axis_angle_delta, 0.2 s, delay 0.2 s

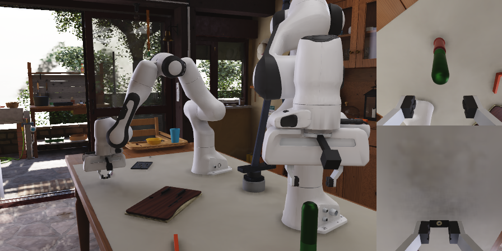R 581 -408 34, 0 0 -100, 100 3 0, 23. L 367 681 285, 1 0 -100, 87 -50 1, 58. Camera 863 1145 487, -42 -90 -14, -90 43 -1

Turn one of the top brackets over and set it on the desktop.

right position: -1.5 7.5 3.3; rotation: -0.02 0.06 1.00 6.0; gripper: 2.0
left position: 0.0 0.0 0.0
